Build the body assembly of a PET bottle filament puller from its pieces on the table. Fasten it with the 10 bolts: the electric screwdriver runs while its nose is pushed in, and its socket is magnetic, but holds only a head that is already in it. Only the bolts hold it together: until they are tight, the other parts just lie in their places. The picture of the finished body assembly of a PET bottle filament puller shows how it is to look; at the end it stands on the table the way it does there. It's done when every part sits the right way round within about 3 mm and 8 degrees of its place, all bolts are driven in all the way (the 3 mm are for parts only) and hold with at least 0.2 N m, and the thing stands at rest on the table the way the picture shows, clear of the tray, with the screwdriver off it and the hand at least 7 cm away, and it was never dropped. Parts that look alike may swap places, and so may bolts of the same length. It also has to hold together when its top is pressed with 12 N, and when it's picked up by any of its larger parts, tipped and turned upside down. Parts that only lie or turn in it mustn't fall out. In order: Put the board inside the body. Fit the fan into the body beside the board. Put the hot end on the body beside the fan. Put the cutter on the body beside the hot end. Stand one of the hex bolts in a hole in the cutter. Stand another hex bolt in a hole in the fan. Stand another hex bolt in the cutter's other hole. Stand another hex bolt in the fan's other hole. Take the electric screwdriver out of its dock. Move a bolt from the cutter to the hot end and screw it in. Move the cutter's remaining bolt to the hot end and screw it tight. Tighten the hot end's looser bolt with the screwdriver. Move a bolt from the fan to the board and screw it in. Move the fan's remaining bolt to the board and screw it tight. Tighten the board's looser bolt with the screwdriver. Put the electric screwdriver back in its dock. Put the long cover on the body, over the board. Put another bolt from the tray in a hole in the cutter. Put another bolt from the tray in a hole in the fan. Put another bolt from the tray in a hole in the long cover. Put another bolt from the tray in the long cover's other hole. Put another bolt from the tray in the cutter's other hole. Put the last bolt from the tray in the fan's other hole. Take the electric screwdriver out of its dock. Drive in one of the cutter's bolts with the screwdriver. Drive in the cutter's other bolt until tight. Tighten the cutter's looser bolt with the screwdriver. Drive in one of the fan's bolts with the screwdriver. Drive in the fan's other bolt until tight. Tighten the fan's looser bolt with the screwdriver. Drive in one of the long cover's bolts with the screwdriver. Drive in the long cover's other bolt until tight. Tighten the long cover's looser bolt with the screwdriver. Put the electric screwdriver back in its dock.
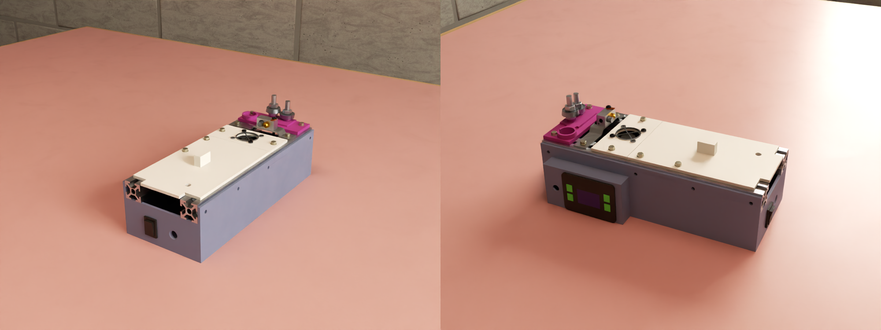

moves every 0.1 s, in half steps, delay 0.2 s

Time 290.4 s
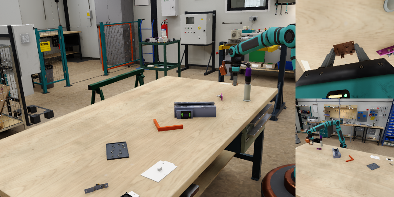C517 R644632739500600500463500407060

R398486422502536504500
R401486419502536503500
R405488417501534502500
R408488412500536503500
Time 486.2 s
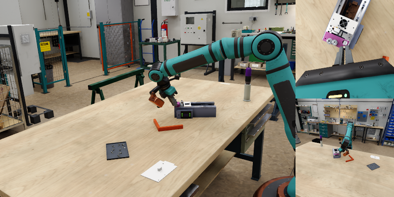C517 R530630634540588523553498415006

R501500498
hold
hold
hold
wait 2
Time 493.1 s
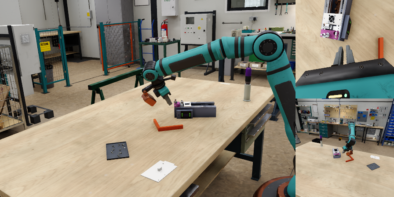C517 R521623620540586533529522407010

R425512392548550538497
R425514394545548541500
R425514394544548545500
R424512395542546547500
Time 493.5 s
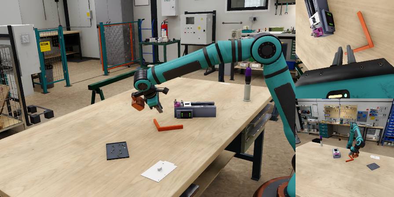C517 R508626601536582545493551414011

R421510394540544550500
R419510393539544554500
R420510393537542557500
R421512390534542559500
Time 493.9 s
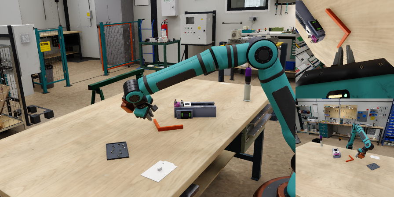C517 R494629583529577557456564437011

R421514393532540560500
R423514394530538564500
R423516396528536565500
R424516396525534567500
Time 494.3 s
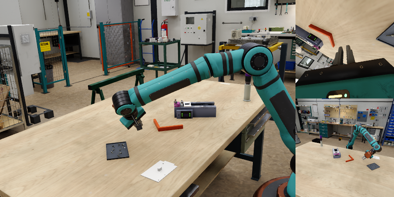C517 R480631564520572566423553466011

R430522400520532564500
R440530410516528559500
R458538432512520547500
R475544461507512528500
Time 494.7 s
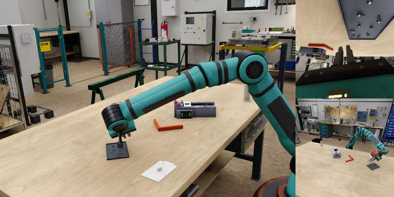C517 R466635546509566574403523492011

R490540484
hold
hold
hold
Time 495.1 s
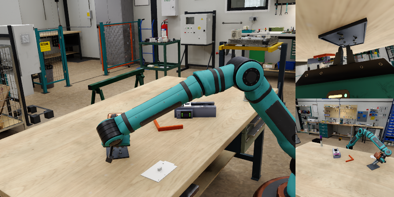C517 R460642537503563577400502502011

R502498502
hold
R502498502500500502500
hold
hold
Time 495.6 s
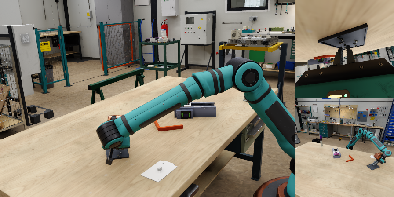C517 R460644537503563577400502502011

R502496500
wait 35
R502498502
R500502506500498500500
R498506510
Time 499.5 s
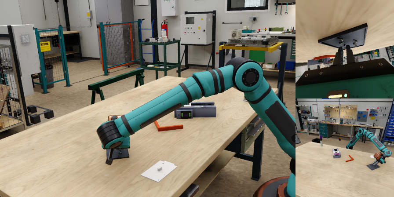C517 R460644537503563577400501502011

R498510508
R500510504
hold
hold
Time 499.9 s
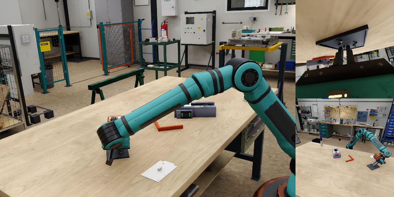C517 R459645538502563577400502501011

R502502502498500500489
hold
hold
hold
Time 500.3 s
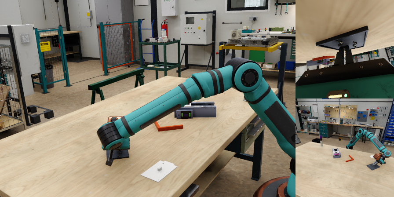C517 R459645538502563577400501501006

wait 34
R504500502500500498500
R504484504500498496500
R508466510498496494500
R526450532494484478500
R548444554490472460500
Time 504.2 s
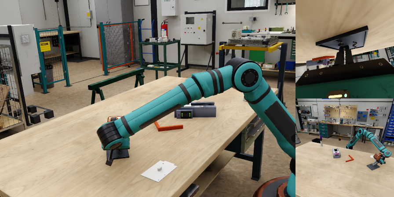C517 R459645538502563577400502501006

R571452575487458444500
R584462584485450435500
R591472588482444431500
R594476590481442432500
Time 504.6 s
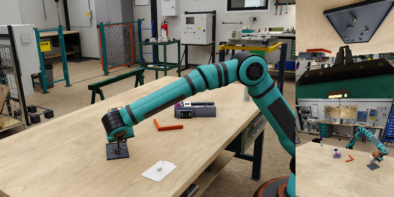C517 R466637546504567574403521486006

R594480593479440433500
R596480598480438434500
R596480597481438436500
R595478595481436438500
